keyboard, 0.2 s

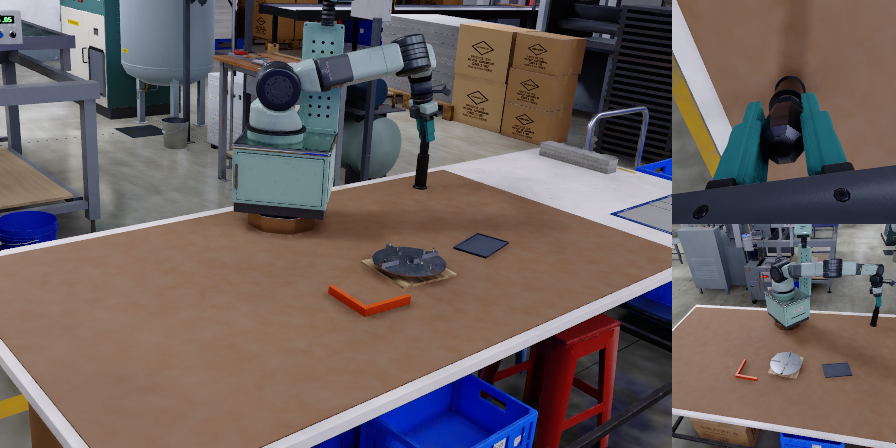R 335 564 2409, 23 96 14, 52 0 -86, 29. Camera 739, 2 35 94, 100 -7 0

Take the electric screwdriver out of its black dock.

> a1 r9 x29
